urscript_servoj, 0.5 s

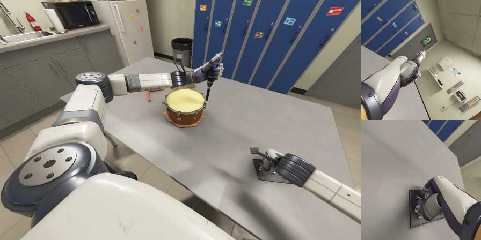R joints 67 48 -90 119 31 -76 84, 508 -158 10, 0 0 -100, 100 -6 0, 4, tips 17 33 106, 18 62 108, 6 44 74, -10 40 66, -21 39 59. L joints 81 57 -92 91 41 28 131, 642 146 321, -1 -99 12, -99 -1 -16, 0, tips 66 -95 80, 22 -41 74, 5 -40 73, -11 -37 70, -28 -41 71. Torso joints 611. Base. Head 32 48. Camera 117 43 562, 57 36 -74, 54 -84 0
servoj([1.1613, 0.8365, -1.5759, 2.0822, 0.5323, -1.3250, 1.4620]) # right
rq_move(243) # right
set_thumb([0.017, 0.033, 0.106]) # right
set_index([0.018, 0.062, 0.108]) # right
set_middle([0.006, 0.044, 0.074]) # right
set_ring([-0.010, 0.040, 0.066]) # right
set_little([-0.021, 0.039, 0.059]) # right
servoj([1.4164, 0.9897, -1.6006, 1.5803, 0.7143, 0.4830, 2.2845]) # left
rq_move(255) # left
set_thumb([0.066, -0.095, 0.080]) # left
set_index([0.022, -0.041, 0.074]) # left
set_middle([0.005, -0.040, 0.073]) # left
set_ring([-0.011, -0.037, 0.070]) # left
set_little([-0.028, -0.041, 0.071]) # left
set_torso([0.611])
set_base([0.000, 0.000, 0.0000])
set_head([0.5657, 0.8311])

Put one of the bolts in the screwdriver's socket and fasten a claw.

servoj([1.1609, 0.8375, -1.5759, 2.0834, 0.5315, -1.3247, 1.4626]) # right
rq_move(244) # right
servoj([1.4151, 0.9911, -1.5991, 1.5872, 0.7134, 0.4765, 2.2800]) # left
set_thumb([0.064, -0.096, 0.080]) # left
set_index([0.022, -0.040, 0.071]) # left
set_middle([0.005, -0.041, 0.068]) # left
set_ring([-0.011, -0.039, 0.066]) # left
set_little([-0.028, -0.041, 0.069]) # left
set_base([0.000, 0.000, -0.0001])
